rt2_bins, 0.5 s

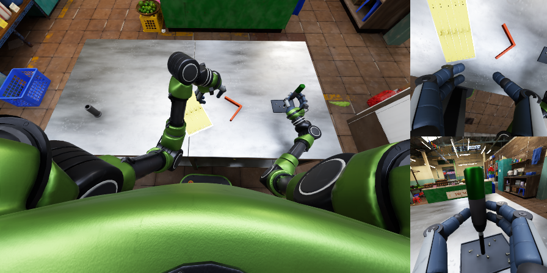R 625 -473 906, 99 -14 4, -14 -99 -2, 23, tips 0 -21 144, 12 19 145, -12 20 146. L 480 0 1047, 18 -7 -98, 26 -96 12, 50, tips 0 34 145, 12 -33 146, -12 -33 146. Base. Camera 90 1 1577, 36 2 -93, 6 -100 0

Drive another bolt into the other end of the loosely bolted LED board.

0 127 126 120 127 128 127 238 128 128 128 128 128 128 128 128 128 128 128 128 128 128 128 154 128 128 128 128 128 128 128 128 128 128 128 128
